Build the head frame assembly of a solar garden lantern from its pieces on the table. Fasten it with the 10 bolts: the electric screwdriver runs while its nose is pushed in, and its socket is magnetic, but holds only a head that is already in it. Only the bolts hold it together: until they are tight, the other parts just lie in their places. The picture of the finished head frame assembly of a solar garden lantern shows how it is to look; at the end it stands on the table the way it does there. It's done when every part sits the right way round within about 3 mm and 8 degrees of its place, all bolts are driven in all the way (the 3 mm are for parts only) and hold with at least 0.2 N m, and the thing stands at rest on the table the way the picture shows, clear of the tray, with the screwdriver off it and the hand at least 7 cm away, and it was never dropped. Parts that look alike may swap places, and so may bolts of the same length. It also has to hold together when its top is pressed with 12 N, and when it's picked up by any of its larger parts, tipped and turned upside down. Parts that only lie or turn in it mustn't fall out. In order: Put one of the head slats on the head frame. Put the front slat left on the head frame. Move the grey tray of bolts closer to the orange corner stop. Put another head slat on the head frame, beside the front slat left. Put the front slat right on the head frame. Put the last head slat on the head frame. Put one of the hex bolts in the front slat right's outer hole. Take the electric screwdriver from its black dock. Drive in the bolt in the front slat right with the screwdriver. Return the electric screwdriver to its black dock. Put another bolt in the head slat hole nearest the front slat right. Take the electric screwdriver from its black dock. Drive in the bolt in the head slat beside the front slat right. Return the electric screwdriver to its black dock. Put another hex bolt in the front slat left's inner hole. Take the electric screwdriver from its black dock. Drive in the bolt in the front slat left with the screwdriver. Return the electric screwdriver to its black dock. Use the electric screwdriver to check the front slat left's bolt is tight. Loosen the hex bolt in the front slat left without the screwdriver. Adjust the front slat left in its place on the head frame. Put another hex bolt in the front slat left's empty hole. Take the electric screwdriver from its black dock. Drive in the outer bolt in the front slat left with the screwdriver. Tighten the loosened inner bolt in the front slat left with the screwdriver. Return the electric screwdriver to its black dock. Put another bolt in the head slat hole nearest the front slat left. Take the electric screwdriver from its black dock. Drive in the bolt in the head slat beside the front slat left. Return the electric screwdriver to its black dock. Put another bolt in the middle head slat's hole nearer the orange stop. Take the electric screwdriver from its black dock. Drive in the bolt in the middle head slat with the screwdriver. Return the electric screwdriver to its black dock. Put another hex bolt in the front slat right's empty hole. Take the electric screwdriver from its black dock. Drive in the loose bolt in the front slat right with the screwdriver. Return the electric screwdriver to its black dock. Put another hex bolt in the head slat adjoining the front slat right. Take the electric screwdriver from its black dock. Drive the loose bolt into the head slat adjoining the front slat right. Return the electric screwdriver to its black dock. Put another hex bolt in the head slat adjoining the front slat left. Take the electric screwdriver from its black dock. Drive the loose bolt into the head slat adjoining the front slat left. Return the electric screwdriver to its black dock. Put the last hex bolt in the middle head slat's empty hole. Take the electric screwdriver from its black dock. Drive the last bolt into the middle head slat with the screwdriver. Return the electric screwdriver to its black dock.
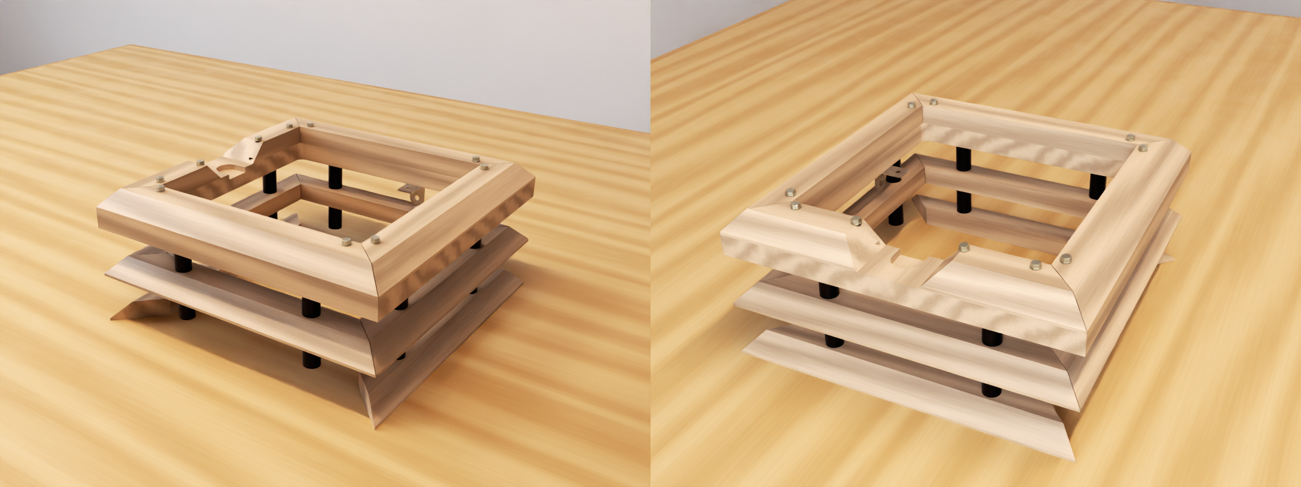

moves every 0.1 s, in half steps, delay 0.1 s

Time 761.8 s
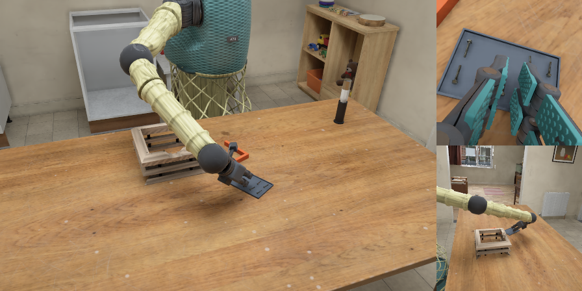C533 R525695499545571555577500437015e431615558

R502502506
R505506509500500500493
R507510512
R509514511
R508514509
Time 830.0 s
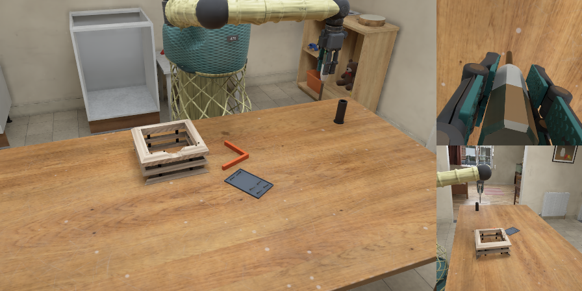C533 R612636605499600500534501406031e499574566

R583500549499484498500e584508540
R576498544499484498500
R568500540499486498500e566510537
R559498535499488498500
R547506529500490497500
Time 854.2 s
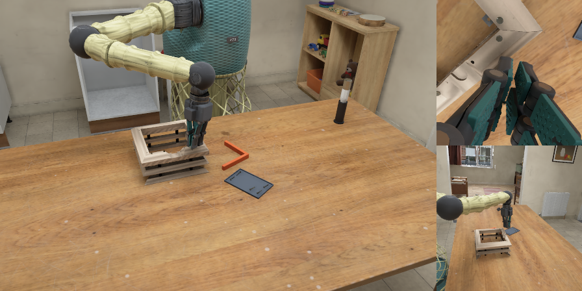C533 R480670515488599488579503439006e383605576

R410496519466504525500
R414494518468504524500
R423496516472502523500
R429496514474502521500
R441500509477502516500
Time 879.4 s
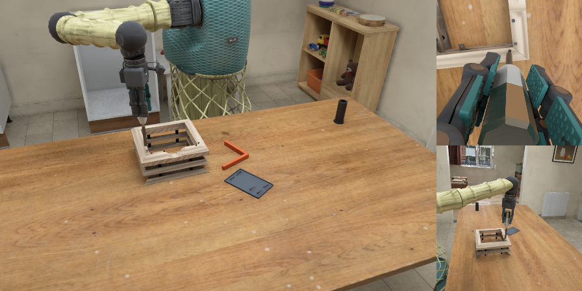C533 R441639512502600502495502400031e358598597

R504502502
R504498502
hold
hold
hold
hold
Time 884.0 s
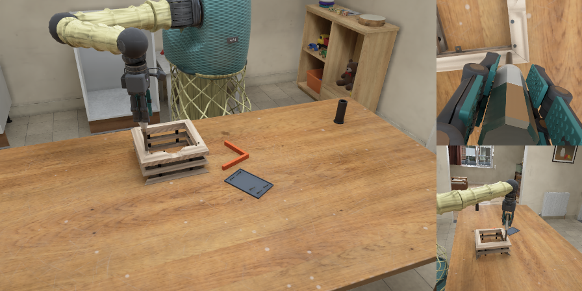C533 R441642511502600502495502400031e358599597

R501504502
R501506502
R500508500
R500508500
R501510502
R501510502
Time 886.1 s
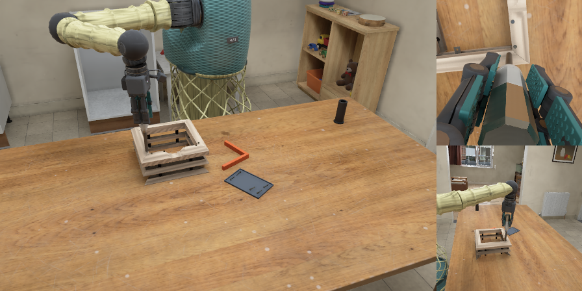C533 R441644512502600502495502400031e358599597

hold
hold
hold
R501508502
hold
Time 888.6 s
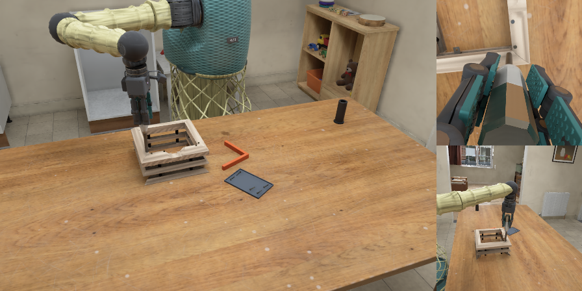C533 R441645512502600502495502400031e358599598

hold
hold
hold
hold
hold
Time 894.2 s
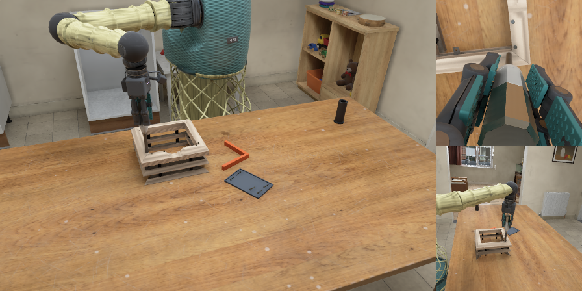C533 R441646512502600502495502400031e358599598

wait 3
R500508500
hold
R502510499
hold
hold
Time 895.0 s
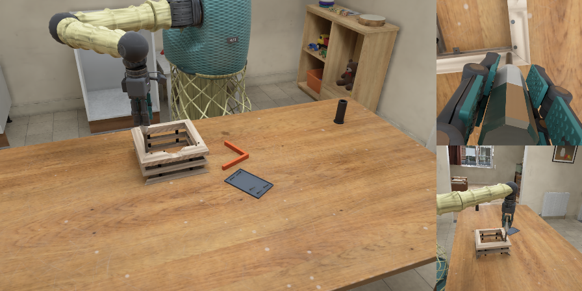C533 R441646512502600502495502400031e358599597

R501510502
hold
hold
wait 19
R500506500
R500502500
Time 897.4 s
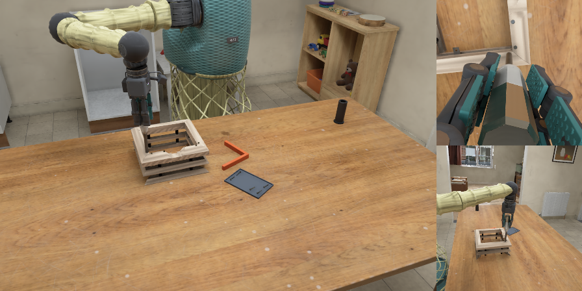C533 R442646512502600502495502400031e358599597

R500498500
R501494502
R501488502
R501478502
R501460502
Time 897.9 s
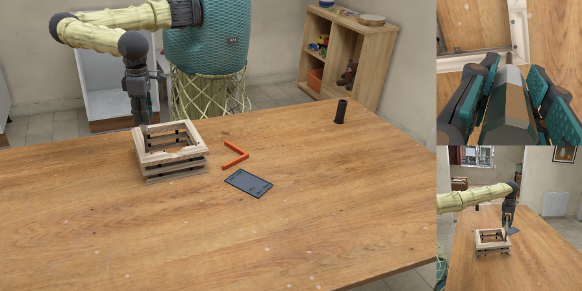C533 R441645512502600502495502400031e358599597

R504446502
R504438502
R503438500
R511444507
R523456515500498500500
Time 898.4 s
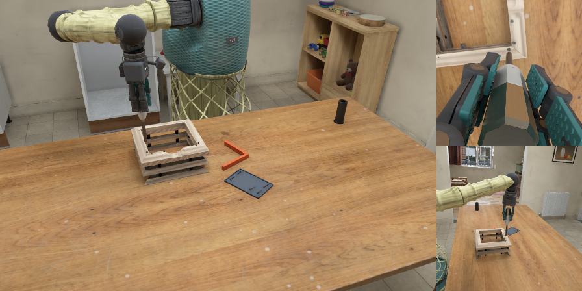C533 R441632511502600502495502400031e359596596

R539470523498496501500
R552486530500496500500e514500486
R567494538500494500500
R581498545500492500500
R591498552500492500500
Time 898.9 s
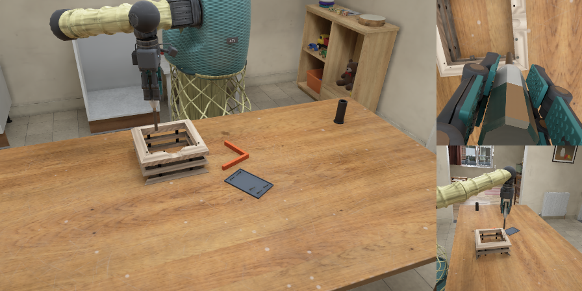C533 R452625518502600501498501400031e362594593

R595500554500492500500e534494470
R594500553502492499500
R595500554502492499500
R597498553500492500500e547488462
R597498553500492500500
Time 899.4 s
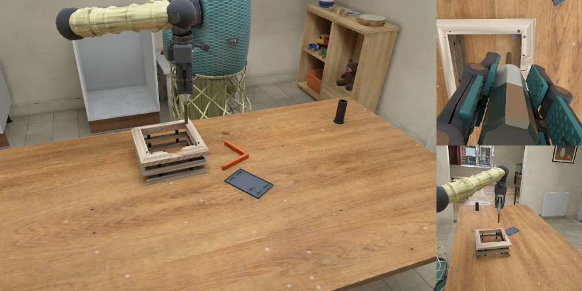C533 R477626531502600502506501400031e372591585

R597500553502492499500
R596498551502492499500e561490461
R596494551500492500500
R595494554500492500500
R594494555499490498500e569486465
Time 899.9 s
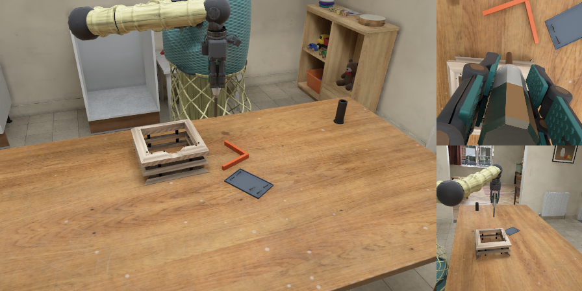C533 R503626545501600502513502401031e388588574

R592498554499490498500
R593500551500492500500e578490466
R596496551502492499500
R598496554502492499500e589486470
R599494556500492500500
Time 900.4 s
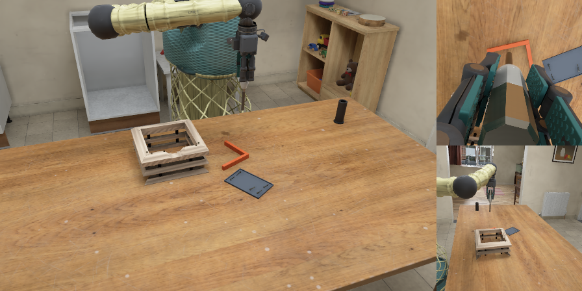C533 R528626559501600501521501402031e409583565

R598496554499492498500e596486476
R597496553499492498500
R594498553500492500500e598490485
R594498553500492500500
R594498553499492498500e599494492
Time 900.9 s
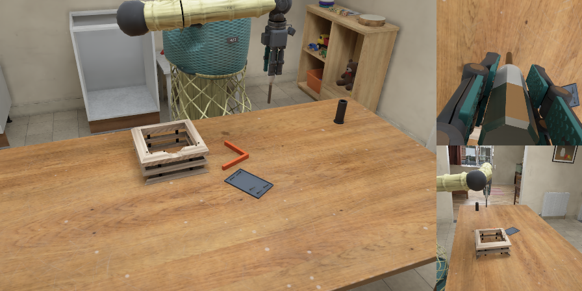C533 R554625573500600501529501404031e435579559

R594496553499492498500
R594498555502492499500e602494499
R596498558502492499500
R595498560499490498500e603492509
R592498559499490498500
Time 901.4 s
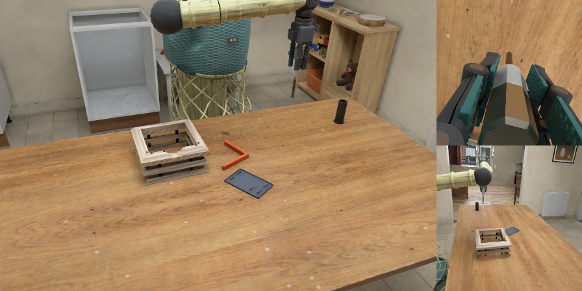C533 R580625588500600502536502407031e463576558

R592496557499492498500e600496519
R592496554499492498500
R594498553500492500500e599498528
R597498550500492500500
R597500550499492498500e600502535
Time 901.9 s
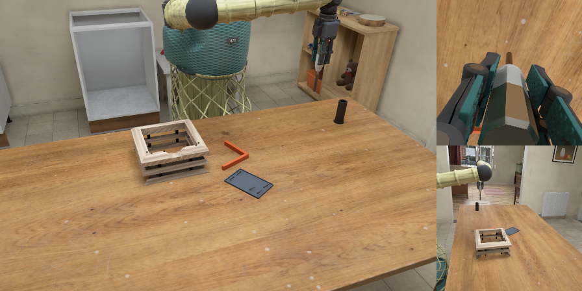C533 R605625603500600501543501410031e491575564

R597500550499492498500
R593498548500492497500e591502542
R586496546499492498500
R573496539499494498500e571502540
R560496533499496498500
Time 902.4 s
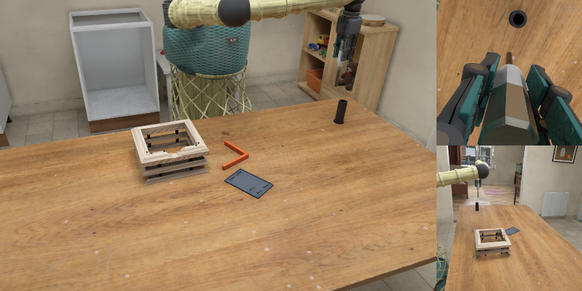C533 R630625616500600501550501413031e517574575

R547504523500496497500
R535516518e531514519
R522536511500498500500
R508552504
R500564500e501534492
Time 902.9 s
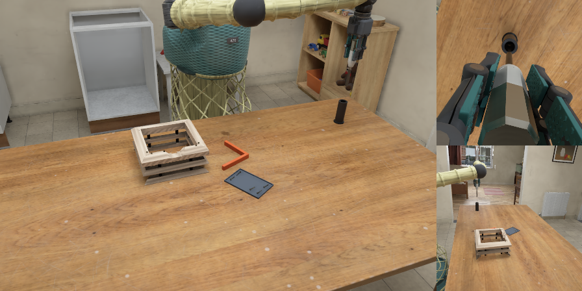C533 R642629623500600501553501415031e529577582

R497572500
R499578498e501544492
R500576500
R500572500e501540494
R498564501
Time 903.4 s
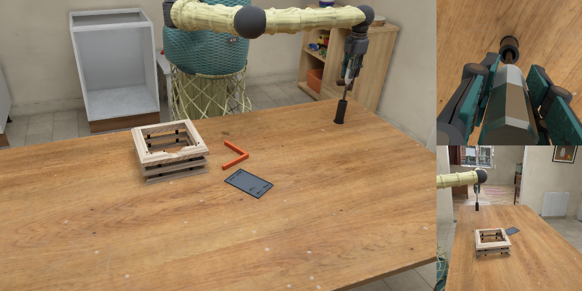C533 R642649622500600501553501415031e529587581

R500560503e500534497
R500554503
R500546500
R499536498e499520498
R498526501
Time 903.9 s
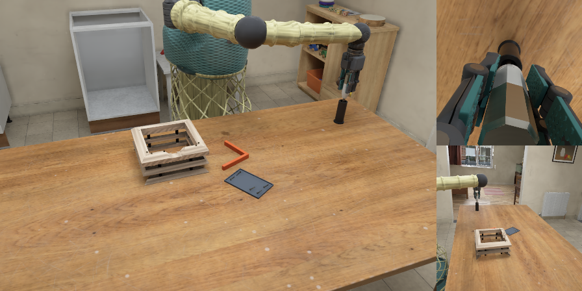C533 R642665623500600501553501415031e530595580

R500516500
R500506500
hold
hold
R500498500
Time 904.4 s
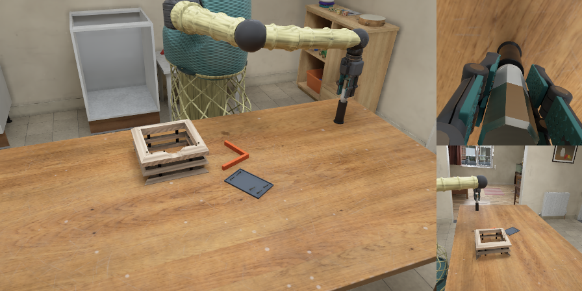C533 R642670623500600501553501415031e530598580

hold
R501498502499500498500
hold
R500500500502500499519
hold
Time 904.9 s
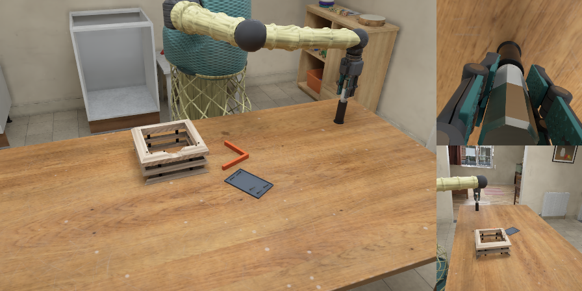C533 R642670623500600501553501415031e530598580

hold
hold
hold
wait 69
R500496500
R501488502
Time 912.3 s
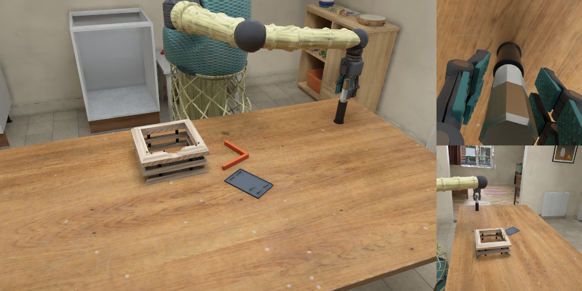C533 R642670623501600502553501415051e530598580

R500476500e500490500
R500460500
R499442498e497472500
R498424501
R497416500e496458501
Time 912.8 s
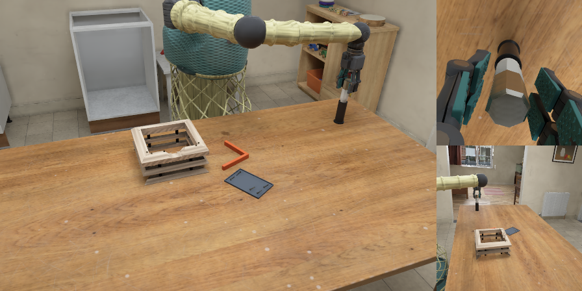C533 R642661622501600502553501415051e529594580

R497416497
R489432486502498499503e484470493
R475454469503498497500
R460482450506498495493e441504463
R451504439507498492500
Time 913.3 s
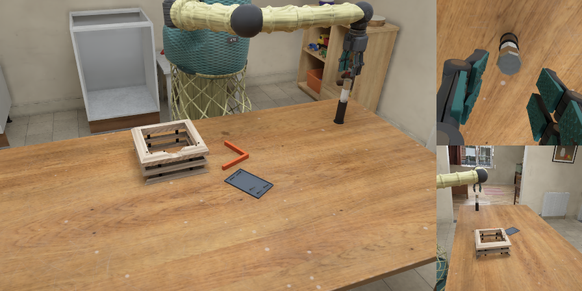C533 R639643619502600502554501416053e525584578

R446522436508498491492e420532452
R440526433508496491500
R435530429509496492500e407542452
R434528425509496492500
R435532426510496490496e406542463
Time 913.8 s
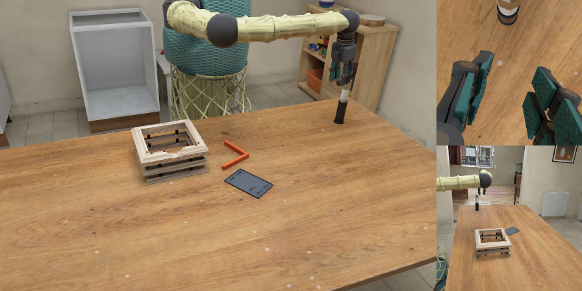C533 R624647602510599509556502417044e503592565

R435534429508496491500
R434530428508498491500e405542474
R432526426508498491500
R433528423510496490495e407542483
R434524422510496490500
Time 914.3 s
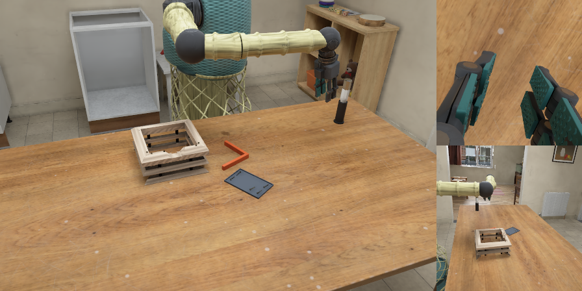C533 R606656582518597518559504419040e477602557

R434530425508496491500e414540492
R435526426508496491500
R435528426508496491496e423534500
R436526424508498491500
R437526422508498491500e431532504
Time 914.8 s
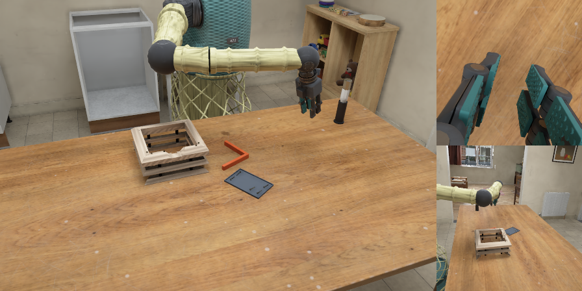C533 R589662562526593526563504422031e454612555

R437528425508496491500
R437528425507496489495e441532509
R437526425507498489500
R432530426507498489500e449528510
R432532426507496489500
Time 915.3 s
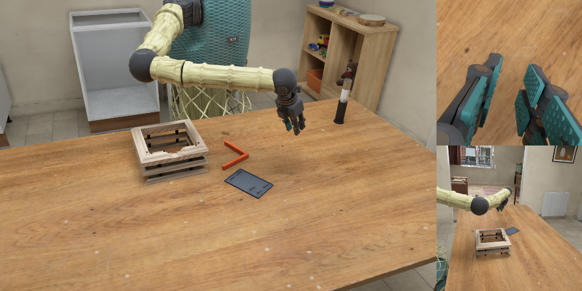C533 R571670541534588534565504424026e437619557

R434530425507496489496e460528511
R435528426508498491500
R435530429508498491497e473526509
R434530425507498489500
R435530426507498489500
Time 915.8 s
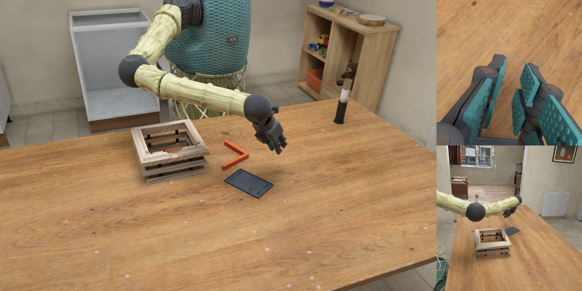C533 R553678521542581541567503426019e427626560

R438528427507498489500e497520505
R443528433505498491496
R450524438505498491500
R454526447505498493500
R463530458503498495500e518520501
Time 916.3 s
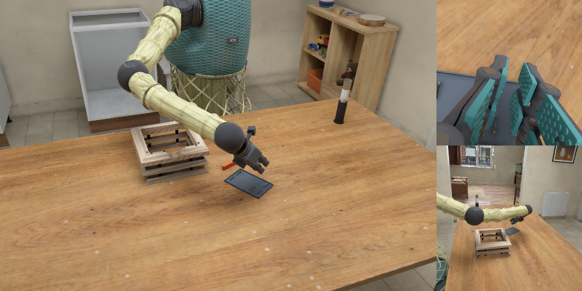C533 R537685502549573547569501428015e426631561

R473534470502498496500
R485536484
R495528494
R500518500
R501510502
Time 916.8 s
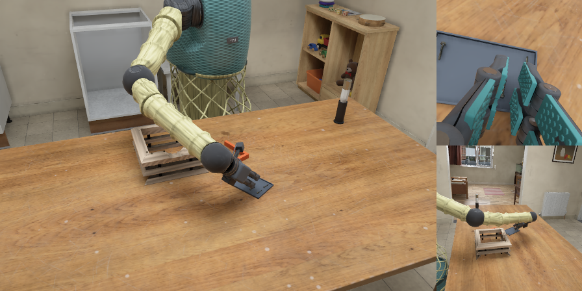C533 R530694494550571550570500429015e430635561

hold
hold
hold
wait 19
R501500502500500500503
R503502503
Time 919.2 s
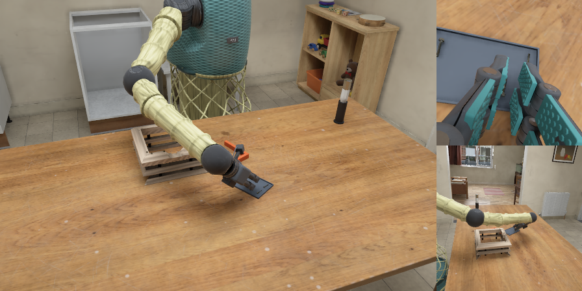C533 R530696495550571550570500429015e430636561

R507506505500502500496
R508510507
R509512508
R506512508
R505510506
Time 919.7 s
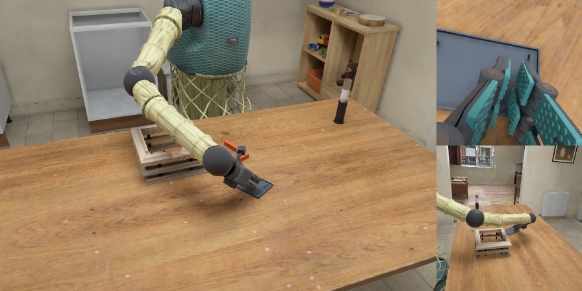C533 R532698496551571549570500428011e430637562

R503508503
hold
hold
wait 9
R501500502500500500495
R501500502500500500495
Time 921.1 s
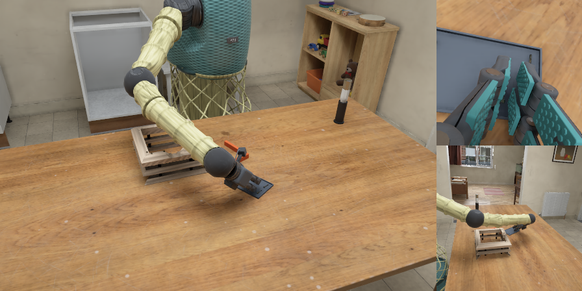C533 R532699496551571549570500428011e431638562

R501500502500500500493
hold
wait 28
R500494500
R501486502
R501466502e493492501
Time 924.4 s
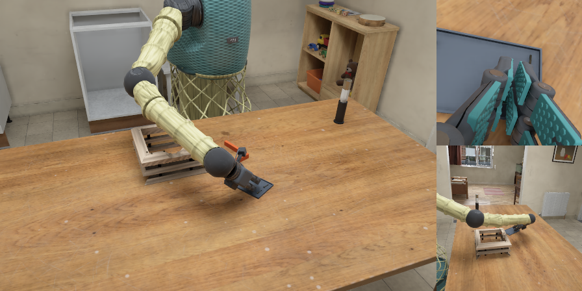C533 R532699496551571549570500428006e430637562

R501448502
R495430504503504503500
R490418510506506508500
R478416518511514514500e462464500
R469424528518520522500
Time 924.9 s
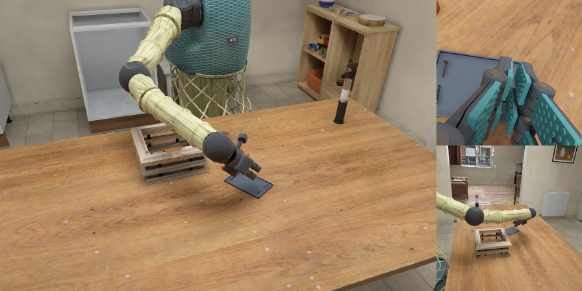C533 R531685497550571549568503426006e426631561

R458446537524528527500
R454464542528532534500
R452482546530534537500e447478514
R454492548529536539500
R452498546526538538500
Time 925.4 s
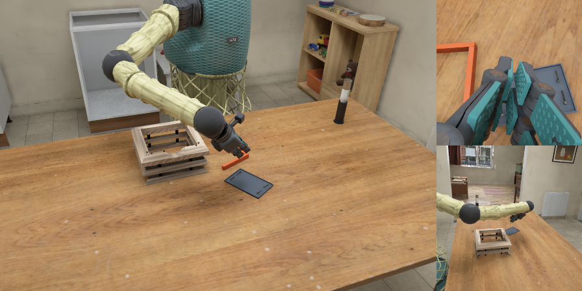C533 R521672507544574552541535416006e412622564

R450494546526538538500
R448494544524536540500e454484517
R447496543526536541500
R446498544526538541500
R447494546523540541500
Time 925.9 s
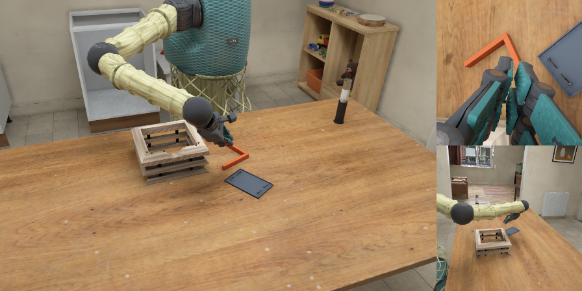C533 R507671519535576555494560420006e398617568

R449496549521538542500
R452496546520538540500e459486523
R453498543518538542500
R450500543520538543500
R448500544518538542500
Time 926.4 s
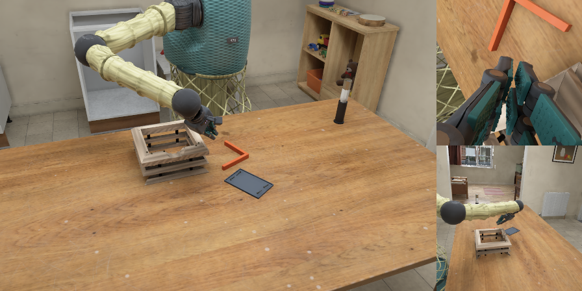C533 R493670531527577557445561444006e386611575

R447498546516538541500e459488528
R447496548515540544500
R449496549515540544500
R452496546514538543500e463492527
R453492543513536541500
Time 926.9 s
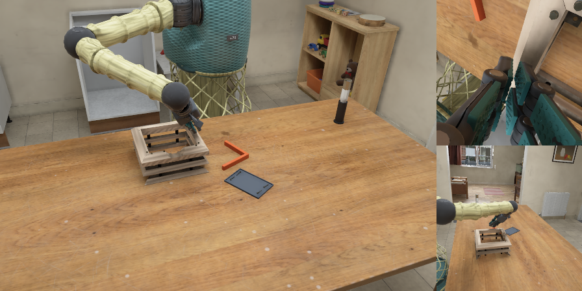C533 R479670544518578561410537479006e375607582

R456494541510534538500
R462496536508530535500
R470500530507524531500
R473508524506520523500
R481518515504514515500e488508510
